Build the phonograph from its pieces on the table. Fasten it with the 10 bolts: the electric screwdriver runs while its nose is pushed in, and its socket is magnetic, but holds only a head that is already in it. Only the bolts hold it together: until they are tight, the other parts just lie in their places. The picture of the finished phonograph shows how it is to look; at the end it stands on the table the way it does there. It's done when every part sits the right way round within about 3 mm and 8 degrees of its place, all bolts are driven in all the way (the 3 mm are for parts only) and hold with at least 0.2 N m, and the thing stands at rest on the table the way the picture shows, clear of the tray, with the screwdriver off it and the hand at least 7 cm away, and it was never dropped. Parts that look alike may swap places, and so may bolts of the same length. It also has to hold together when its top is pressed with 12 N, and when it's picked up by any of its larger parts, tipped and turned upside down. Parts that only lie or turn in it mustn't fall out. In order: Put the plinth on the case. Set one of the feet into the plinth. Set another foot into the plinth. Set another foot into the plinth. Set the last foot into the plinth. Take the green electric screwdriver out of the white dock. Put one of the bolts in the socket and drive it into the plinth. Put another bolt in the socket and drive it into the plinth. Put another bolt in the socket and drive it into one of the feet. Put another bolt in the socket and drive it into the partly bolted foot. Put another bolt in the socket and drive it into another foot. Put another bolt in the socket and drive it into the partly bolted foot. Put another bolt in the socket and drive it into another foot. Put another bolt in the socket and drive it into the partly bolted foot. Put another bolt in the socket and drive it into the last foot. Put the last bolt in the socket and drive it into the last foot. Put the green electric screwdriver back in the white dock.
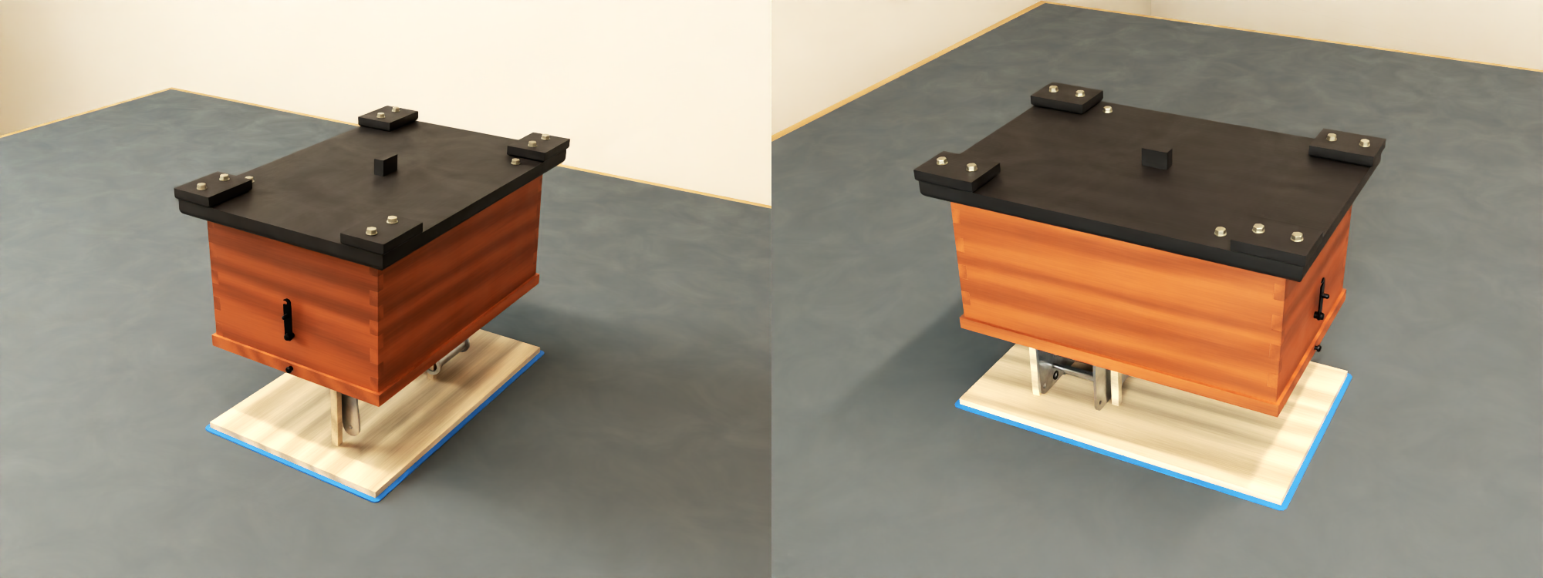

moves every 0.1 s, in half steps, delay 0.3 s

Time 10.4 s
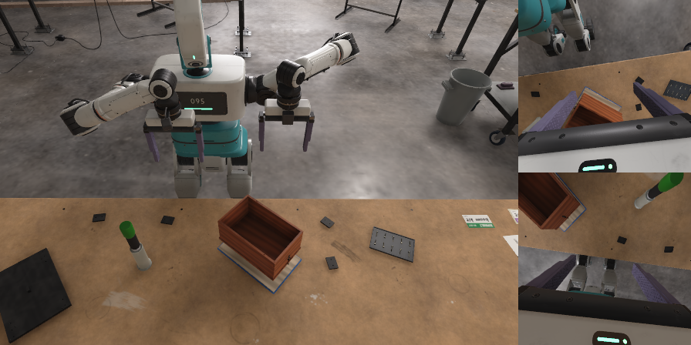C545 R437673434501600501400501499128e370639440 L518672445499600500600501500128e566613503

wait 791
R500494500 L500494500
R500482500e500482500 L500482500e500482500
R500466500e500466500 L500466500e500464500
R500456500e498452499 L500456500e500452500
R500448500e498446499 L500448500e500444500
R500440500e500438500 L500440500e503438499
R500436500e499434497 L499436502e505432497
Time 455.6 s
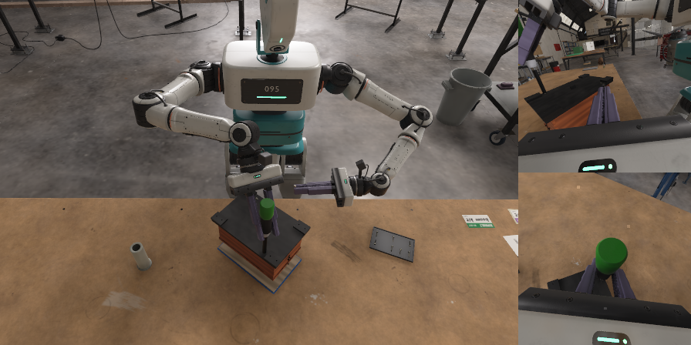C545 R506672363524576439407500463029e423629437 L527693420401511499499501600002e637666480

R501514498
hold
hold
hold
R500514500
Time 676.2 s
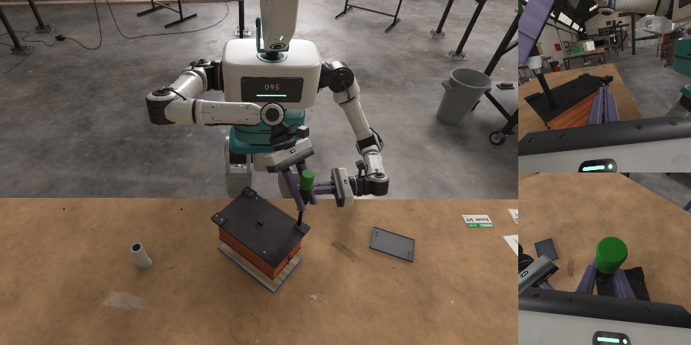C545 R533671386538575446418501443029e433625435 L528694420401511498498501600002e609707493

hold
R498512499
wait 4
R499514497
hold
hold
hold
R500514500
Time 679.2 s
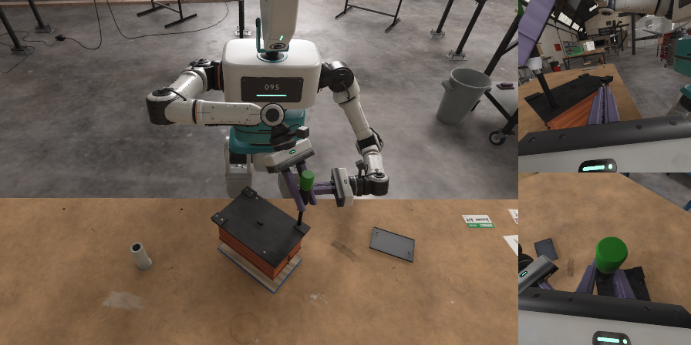C545 R533671386538575446418501443029e434625435 L528694420401511498498501600002e609707493

R499454523500498500500
R499456542500494500500
R498466565500492500500 L500500500
R500472584500490500500
R502476593500488500500
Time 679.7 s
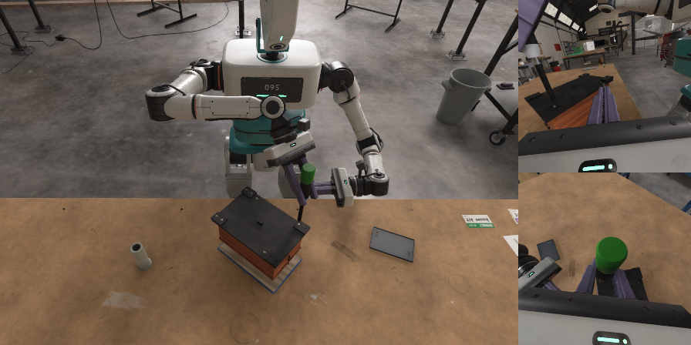C545 R533665389538575447418501442029e433622435 L528694420401511498498501600002e609707493

R501476589502488501500
R500486571502492501500
R499496554500494500500
R500502532500496500500
R500504513
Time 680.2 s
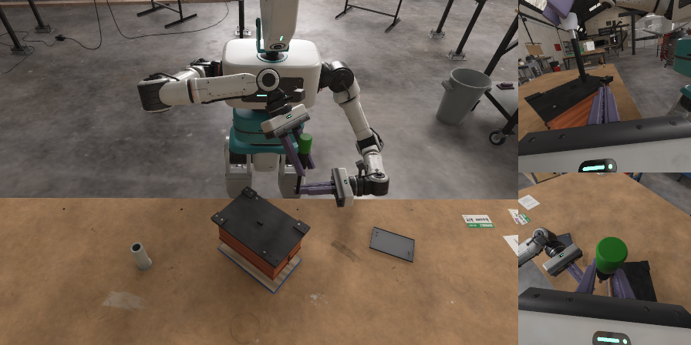C545 R533657410543575450424501435029e429616438 L528694420401511498498501600002e609707493

hold
R500502500
hold
hold
hold
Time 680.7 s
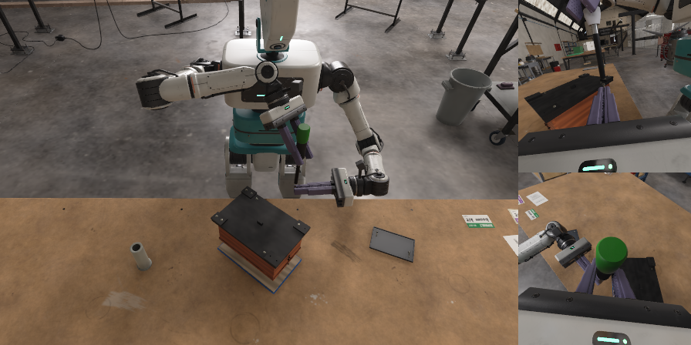C545 R532657418545575452426501433029e429615439 L528694420401511498498501600002e609707493

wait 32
R500502500
R498506499
R497510501
R497512501
R500512500
R500512500
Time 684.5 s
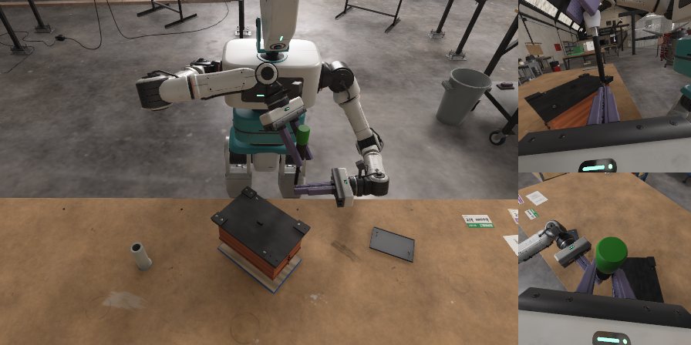C545 R532659417545575452426501433029e429616439 L528694420401511498498501600002e609707493

R500510500
R500512500
R500514500
R498514499
R498514499
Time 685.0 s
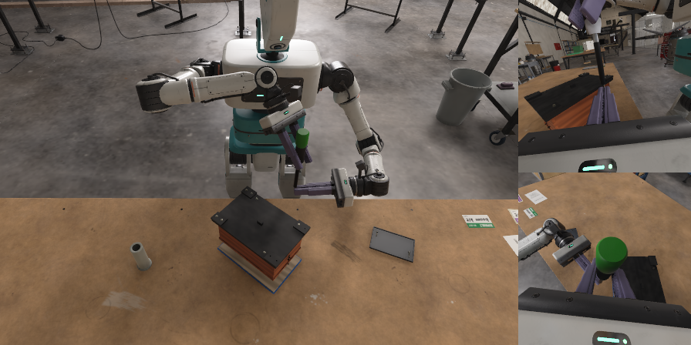C545 R532661417545575452426501433029e428617438 L528694420401512498498501600002e609707493

R498514499
hold
R500510500
R500510500
hold
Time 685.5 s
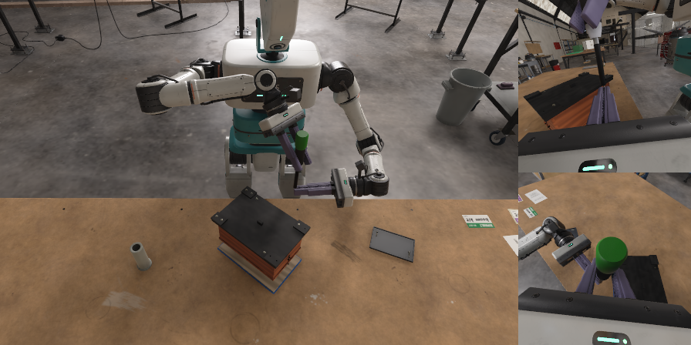C545 R532663417545575452426501433029e428618438 L528694420401512498498501600002e609707493

L500494500
hold
hold
L500496500501500503514
R500504500
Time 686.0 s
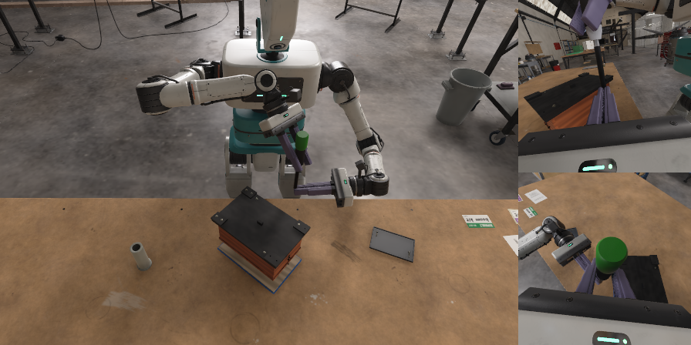C545 R532663417545575452426501433029e428618438 L528694420401512498498501600002e609707493

R500498500
L500496500499500502500
hold
hold
hold
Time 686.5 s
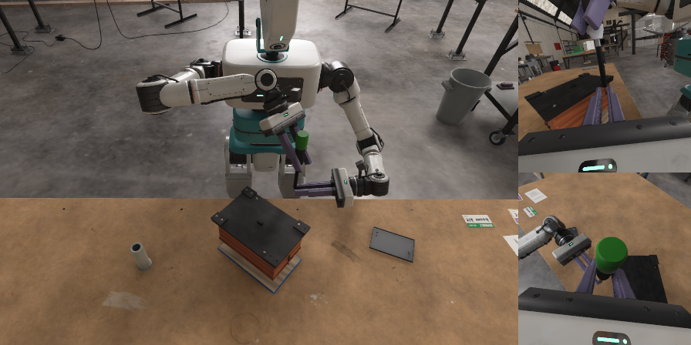C545 R532663417544576452426501433029e428618438 L528693420401511498498501600016e609707492

hold
hold
hold
hold
hold
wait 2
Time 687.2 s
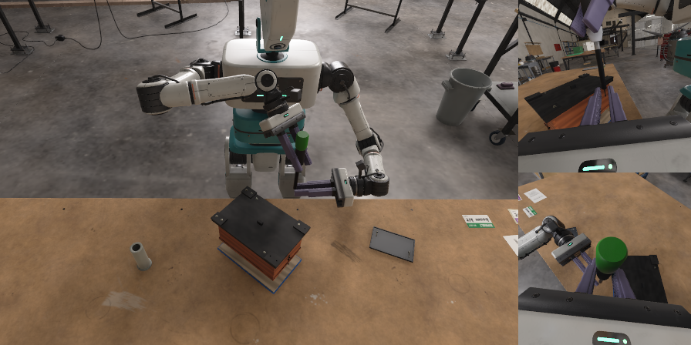C545 R532663417545575452426501433029e428618438 L528693420401511498498501600016e609707492

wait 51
L502500501
R500496500 L506502502
R499494497 L515502500
R501488492 L528504498498500499500e504500501
R502486480500502500500 L539508498495502496500
R507486458500506500500 L547514496487504489500
R508486435500508500500 L556522495476506482500
R511490415500508500500 L565534494465510472500
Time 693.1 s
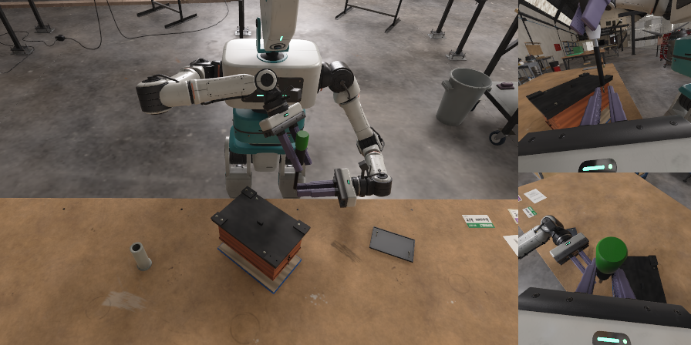C545 R532662416545575452426501433029e428618438 L531694420401511498499501600016e610707493

R512494405498510499500 L570542491457514465500
R514498406498510499500 L573544490453518462500
R512502416498508499500 L572544492454522460500
R508506435498506499500 L572544492455526458500
R505510458498504499500 L575544489457528459500
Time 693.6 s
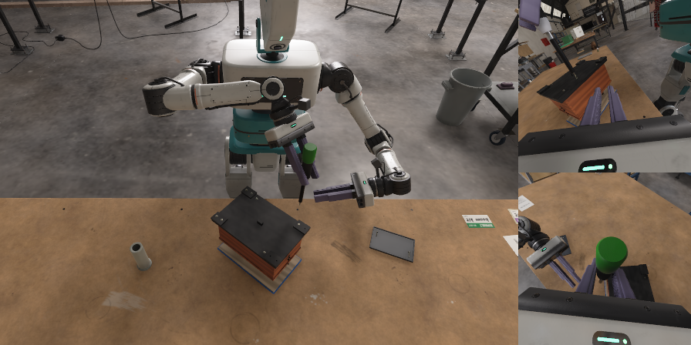C545 R535660398541576449422501438029e433619436 L547701419405531500509526596016e617701491

R502510482498502499500 L575544489458532461500
R499508496 L575542489460534462496
L575542489462536461500
L576542487467538460500
L575540489471542461506e523460488
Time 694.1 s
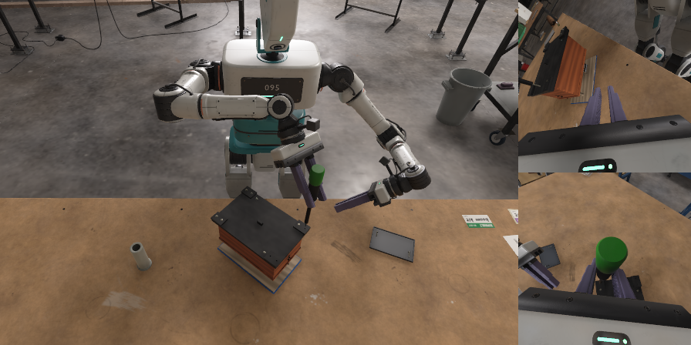C545 R537662382538575447419500442029e439622435 L567714417423564502546552572016e625691487

R500498500 L577540489475544460500
L580538488477546461500
L580538488481548462500
L573538488484544463500
L562538491487538468500
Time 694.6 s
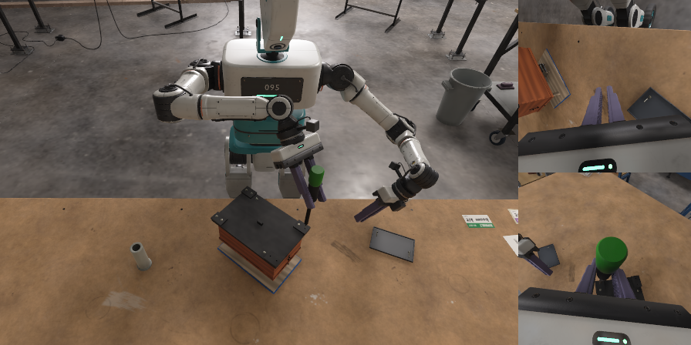C545 R537663382538575446419500442029e439622434 L588725414453588503584544532012e631682484

L546538494489528475500
L528534497492518485500
L513524498496508492500
L504514499499502497500
L500508500
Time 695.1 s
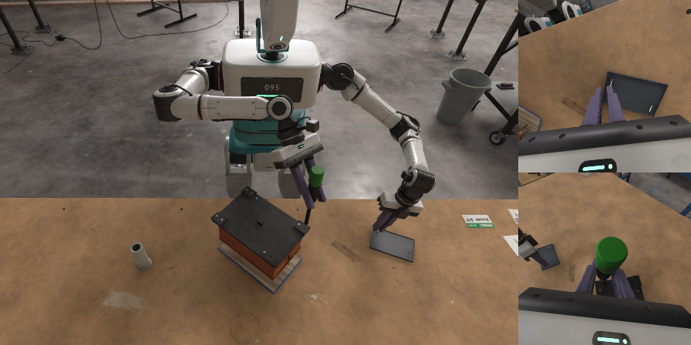C545 R537663382538575446419500442029e439622434 L606736412482598502598518492012e632678483

hold
hold
hold
hold
hold
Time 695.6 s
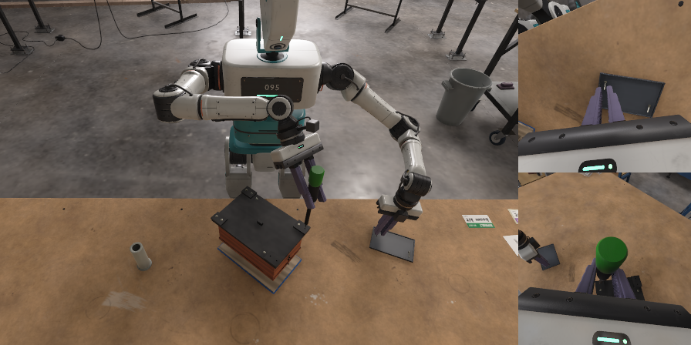C545 R537663382538575446419500442029e439622434 L607740411485599501598515488012e632679483

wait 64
R502500501 L500506500
R501504503 L498514499500502500500
R499508502 L497522501
R499510502 L499524502
R500508500 L500518500
R500506500 L500510500500500500495
R499506502
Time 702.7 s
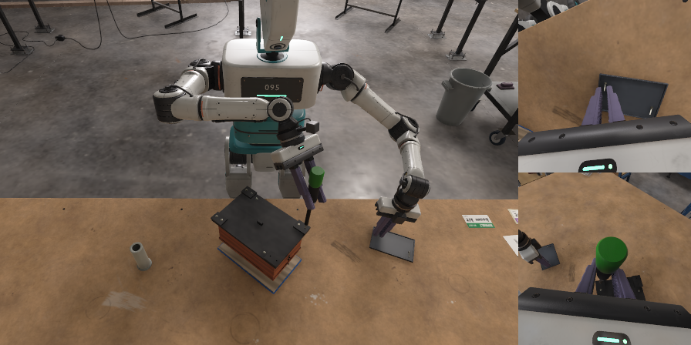C545 R538664383538575446419500442029e439623434 L607743411485599502598515487012e632680483

R499506504 L500502500
R499508502
hold
R500508500 L503502499500500500497
hold
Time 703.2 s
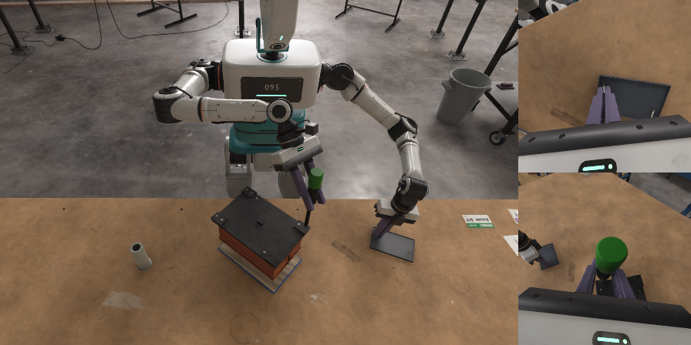C545 R538665383539575446419500442029e439623434 L607745411485599502598515487004e632680483

L504500499500500500505
R500500500500500500500 L500500500
hold
hold
hold
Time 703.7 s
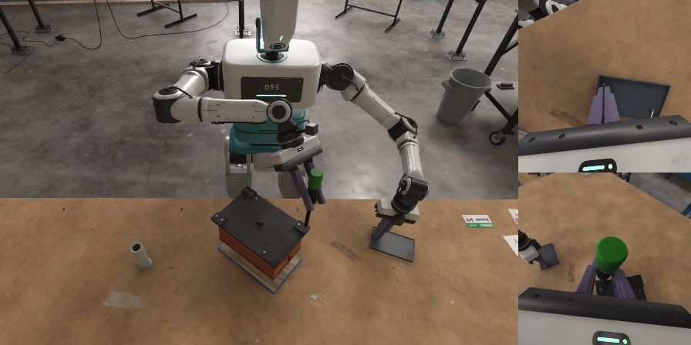C545 R538666383539575446419500442029e438624434 L607745411485599502598515487002e632680483

hold
hold
hold
hold
hold
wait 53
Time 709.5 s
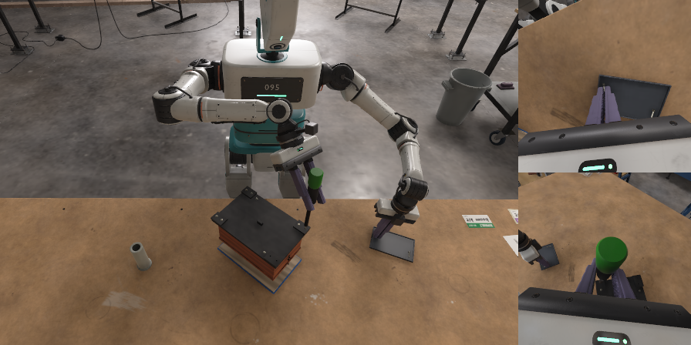C545 R537665383539575446419500442029e438623434 L607745411485599502598515487004e632680484

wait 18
R501500498
R500498500 L503500499
R500494500 L505500497
R502488501502500501500 L505500497501500498500
R503484499 L504502499500500494500
R501486498 L503504499497500491500
L500506500498500487500
L500508500499500485500
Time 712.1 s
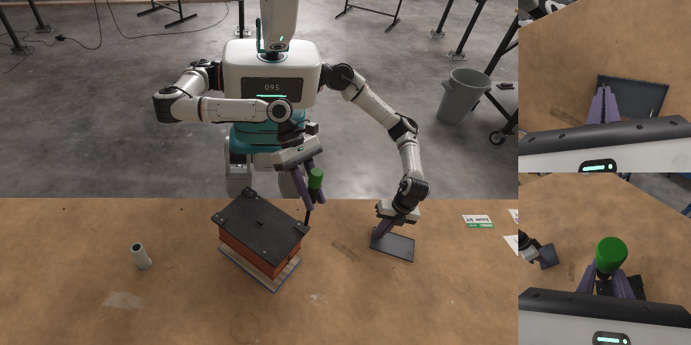C545 R538665383538575447419500442029e439623434 L608745411486599502598515487004e632680483

L500508500500500487495
L500508500498500493500
L501508503499500497500
hold
R500498500 L499508502
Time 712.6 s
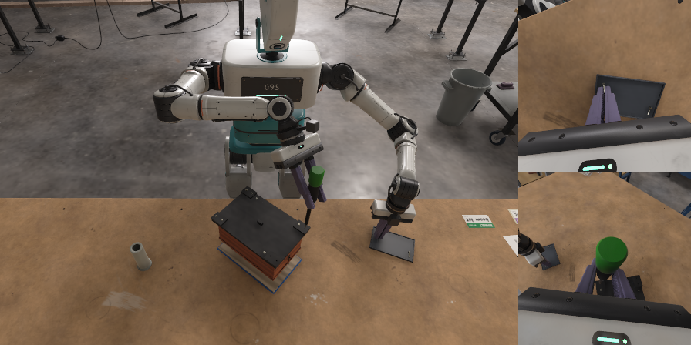C545 R538663383538575447419500442029e439622434 L608746411497600500599503487003e631681482

hold
hold
hold
hold
hold
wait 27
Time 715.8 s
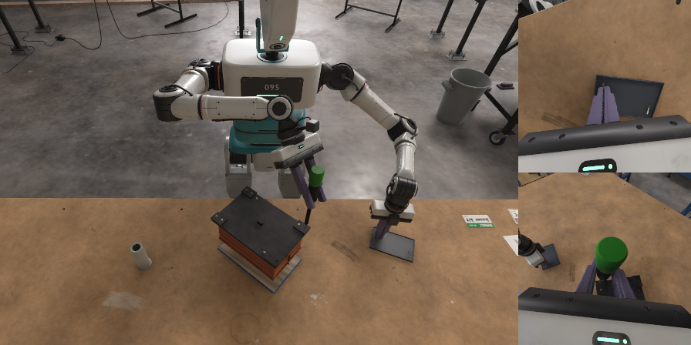C545 R538663383539575447419500442029e439622434 L608746411499600500599501487002e631681482

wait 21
R500502500
R500504500
R500506500
R500508500
R500510500
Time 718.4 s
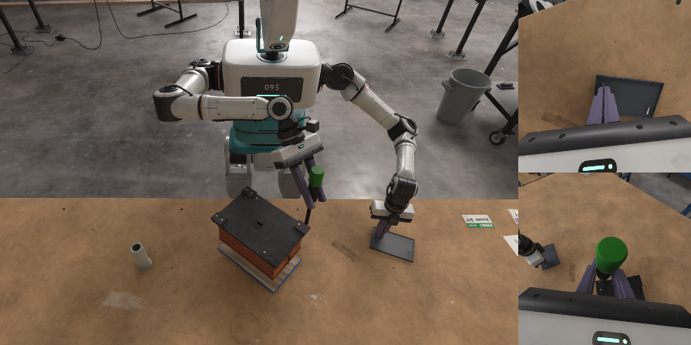C545 R538663383539575447419500442029e439622434 L608746411499600500599501487002e631681482

R500508500
R500506500
R501504498
R501504498
hold
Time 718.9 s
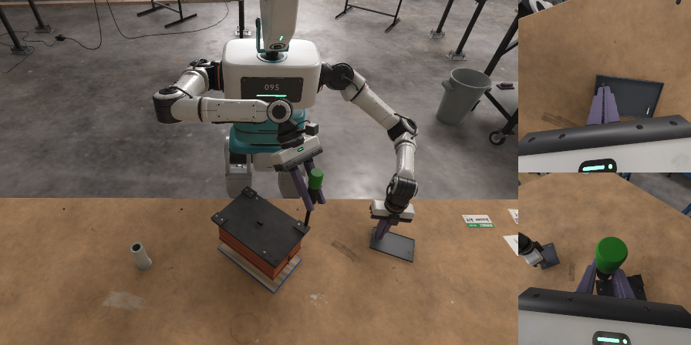C545 R537666383539575447419501442029e439623434 L608746411499600500599501487002e631681482

R500502500
hold
hold
hold
hold
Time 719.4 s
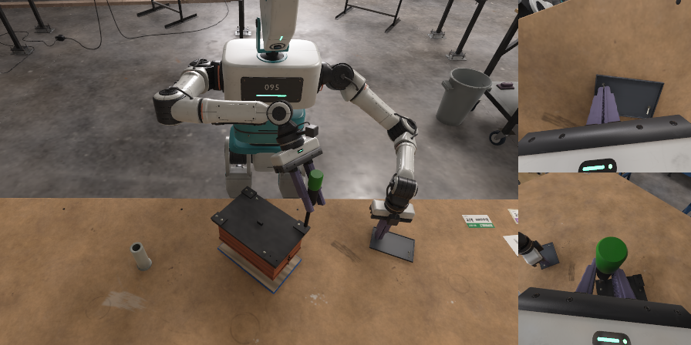C545 R537667383538575447419501442029e439624434 L608746411499600499599501487002e631681482

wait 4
R502500501 L499502502
R502502501 L497494501
R500506500 L491480503501496503500
R500508500 L482466503501490509500
R501508498 L467458504505480518500
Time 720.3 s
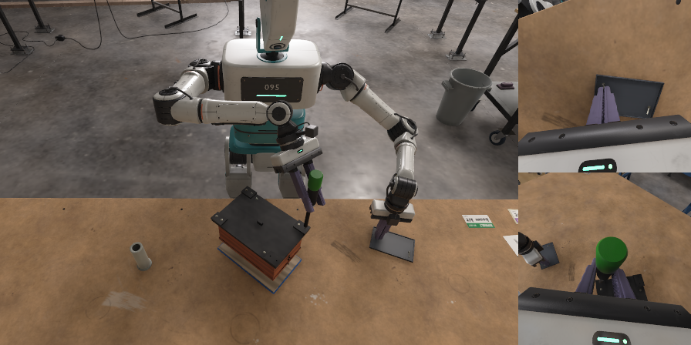C545 R537667383538575447419501442029e439624434 L608746411499600500599501487002e631680483

R501508498 L451456507507470525500
R500510500 L432458509508462534500
R500512500 L423462511510456539500
L421460510516454541500e489522507
R501510498 L419458510518456542500
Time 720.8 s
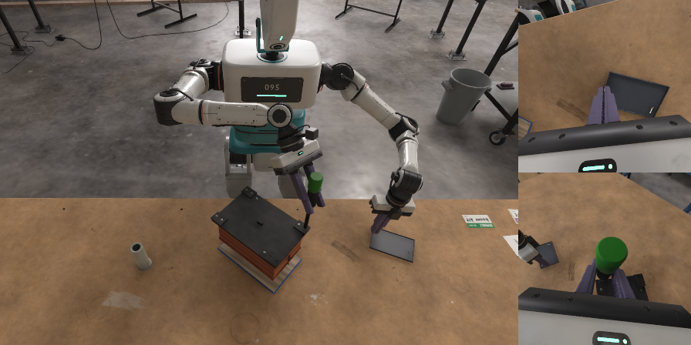C545 R538669383538576447419501442029e439625434 L601737412487599501599513502002e632679482

L419456510522458543500
R501510498 L419456510524458542500
L421456510529460541500
L424454509531462541500
L425454510535464543500
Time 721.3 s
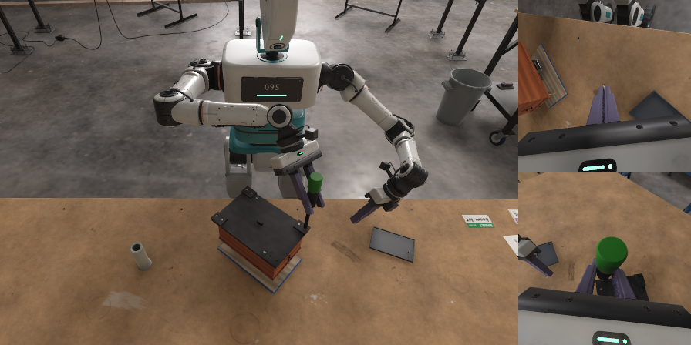C545 R538669383538575447419500442029e439625434 L580725414451587501578544544002e629684484

R500510500 L425456511537468541500e475536513
L425456511539472542500
L425454511541474543500
R501510498 L425452511543476541500
L425452510544480539500
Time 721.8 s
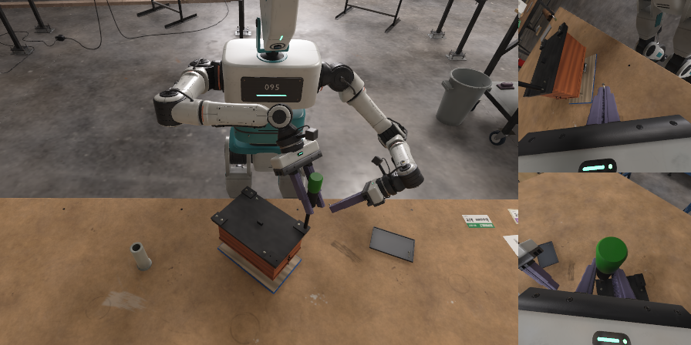C545 R538669383538575447419500442029e439625434 L559712417421561501538547580002e625692487

R501510498 L428454508542484539500
L435458506541488536500
R501510498 L444466503533490529500
L456476500523492520500
L470488501511496512500
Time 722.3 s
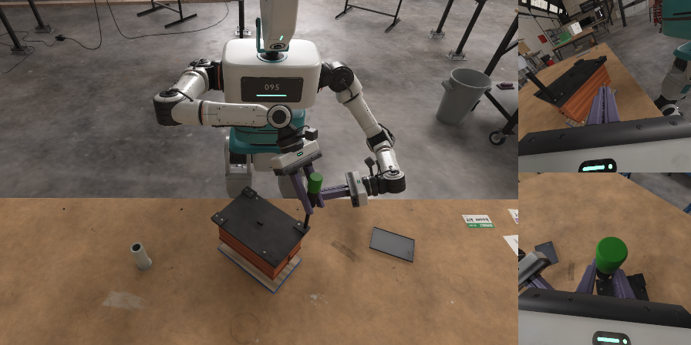C545 R538669383538575447419500442029e439625434 L538699419404527500506519598002e617701491

R501510498 L483496501504500506500
hold
R499510497 L498500499
hold
hold
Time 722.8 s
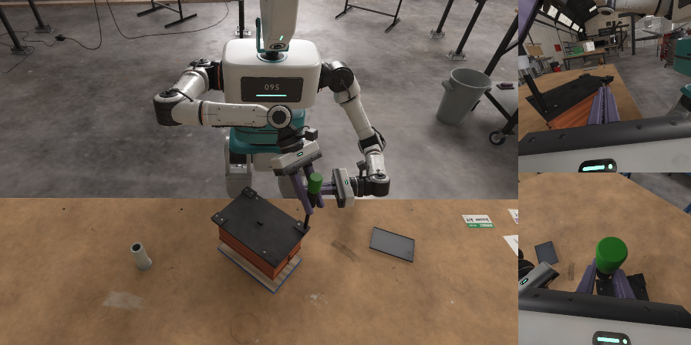C545 R538670383538575447419500442029e439625434 L528694420401510499499501600002e611706492

R501510498
hold
R500510500
hold
hold
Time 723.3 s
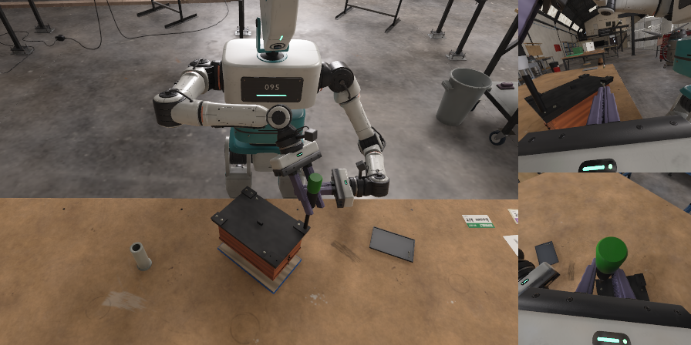C545 R537670383539575447419501442029e438626434 L528693420401510499499501600002e611706492

hold
R501510498
hold
hold
R501510498
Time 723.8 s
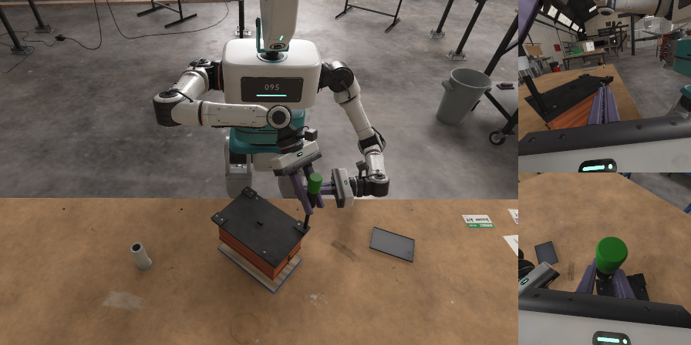C545 R537670383539575447419500442029e438626434 L528693420401510499499501600002e611705492

hold
hold
R500510500
hold
R501510498
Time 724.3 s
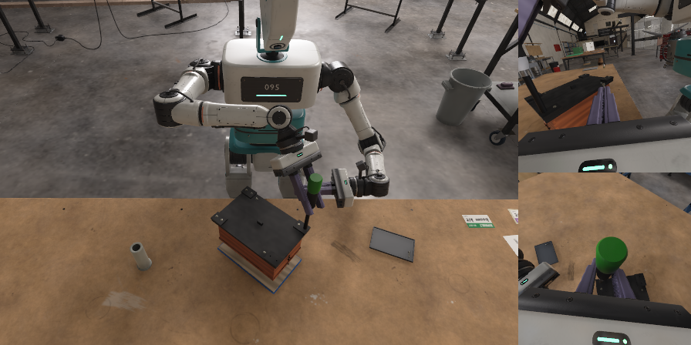C545 R538670383538575447419500442029e439626434 L528693420401510499499501600002e611705492

hold
R501510498
R501510498
hold
R501510498
